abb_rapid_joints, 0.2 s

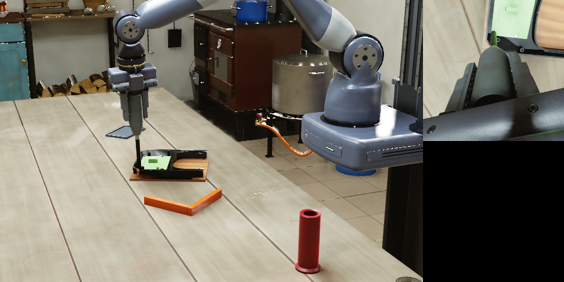R joints 11 52 60 -7 70 -98, 607 -131 171, -6 -10 -99, -100 1 6, 37. Torso joints 510. Base. Camera 999 1424 604, -34 -89 -30, -93 36 -1
MoveAbsJ [10.9,52.5,60.2,-6.9,69.6,-97.9], vmax, fine, tool0;
g_MoveTo 37.3;
Set_torso [509.9];
Set_base [0.0,0.0,0.0];

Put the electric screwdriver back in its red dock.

MoveAbsJ [7.7,55.0,56.4,-11.6,73.7,-93.5], vmax, fine, tool0;
g_MoveTo 27.3;
Set_base [-0.1,0.0,0.0];
